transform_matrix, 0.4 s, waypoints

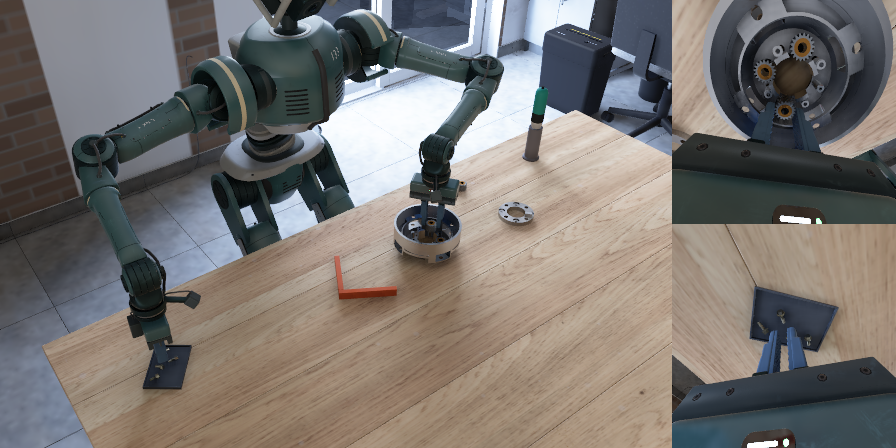R 350 -598 36, 0 0 -100, 97 -25 0, 11. L 412 124 49, 0 0 -100, -86 -52 0, 26. Base. Camera 1354 -945 1130, -61 50 -61, 64 77 -2
right matrix: 0.254 0.967 -0.001 0.350 0.967 -0.254 0.005 -0.598 0.005 -0.002 -1.000 0.036; gripper: 0.011
left matrix: 0.517 -0.856 -0.004 0.412 -0.856 -0.517 0.001 0.124 -0.003 0.003 -1.000 0.049; gripper: 0.026
base: 0.000 0.000 0.000

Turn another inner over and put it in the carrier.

right matrix: 0.254 0.967 -0.001 0.350 0.967 -0.254 0.005 -0.599 0.004 -0.002 -1.000 0.035
left matrix: 0.507 -0.862 -0.004 0.412 -0.862 -0.507 0.002 0.123 -0.004 0.002 -1.000 0.046; gripper: 0.016
